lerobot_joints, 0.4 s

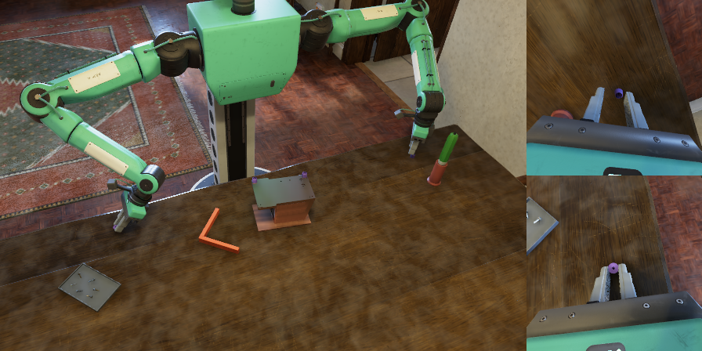R joints 62 80 -102 124 -141 92 -33, 362 -531 18, 0 -62 -79, -100 0 0, 15. L joints 64 93 -89 112 83 -66 70, 390 548 52, -2 -2 -100, -77 63 0, 32. Torso joints 613. Camera 1303 -425 1096, -65 27 -71, 36 93 2
{"right_j1.pos": 62.5, "right_j2.pos": 80.2, "right_j3.pos": -102.0, "right_j4.pos": 123.5, "right_j5.pos": -141.2, "right_j6.pos": 92.2, "right_j7.pos": -33.3, "right_grip.pos": 14, "left_j1.pos": 64.0, "left_j2.pos": 93.2, "left_j3.pos": -89.2, "left_j4.pos": 111.6, "left_j5.pos": 82.9, "left_j6.pos": -66.4, "left_j7.pos": 70.3, "left_grip.pos": 30, "t1.pos": 612.7}

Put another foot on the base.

{"right_j1.pos": 62.5, "right_j2.pos": 80.2, "right_j3.pos": -102.0, "right_j4.pos": 123.5, "right_j5.pos": -141.2, "right_j6.pos": 92.2, "right_j7.pos": -33.3, "right_grip.pos": 9, "left_j1.pos": 63.2, "left_j2.pos": 93.8, "left_j3.pos": -89.6, "left_j4.pos": 110.5, "left_j5.pos": 82.1, "left_j6.pos": -64.7, "left_j7.pos": 69.1, "left_grip.pos": 30, "t1.pos": 612.7}
